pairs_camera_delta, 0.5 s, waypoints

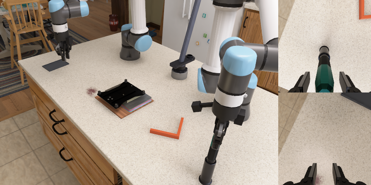R -412 -205 1332, -1 82 57, 34 -53 78, 30. L 248 142 752, -1 82 57, 39 -52 76, 55. Camera 761, 1 -82 -57

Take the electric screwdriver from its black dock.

R: position x=+0 y=+1 z=+0 | L: position x=+0 y=+17 z=+11 rotation rx=-0.2 ry=+0.7 rz=+0.5
